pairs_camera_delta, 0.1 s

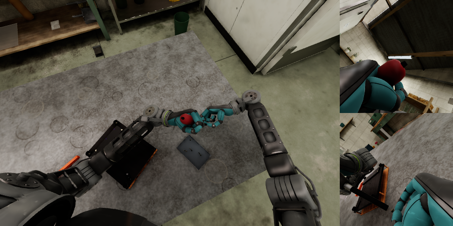R 162 62 637, -53 85 -8, -75 -43 50, 0, tips 18 41 105, 19 54 107, 6 45 63, -10 44 56. L 99 72 449, 53 70 -49, -65 70 29, 0, tips 35 -64 103, 20 -39 67, 6 -38 67, -10 -35 61. Base. Camera 736, 0 -36 -93

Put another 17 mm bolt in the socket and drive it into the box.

R: position x=+0 y=-1 z=-2 rotation rx=+0.0 ry=+0.2 rz=-0.1 thumb thumb_x=+0 thumb_y=+4 thumb_z=-2 index index_x=+1 index_y=-4 index_z=-2 middle middle_x=+0 middle_y=+0 middle_z=+0 ring ring_x=+0 ring_y=+0 ring_z=+0 | L: position x=+0 y=+0 z=+0 rotation rx=+0.4 ry=-0.1 rz=+0.0 thumb thumb_x=-1 thumb_y=-1 thumb_z=-1 index index_x=+2 index_y=-8 index_z=-10 middle middle_x=+1 middle_y=-6 middle_z=-8 ring ring_x=-1 ring_y=-7 ring_z=-6 | base forward=+0 left=+0 turn_left=+0.0
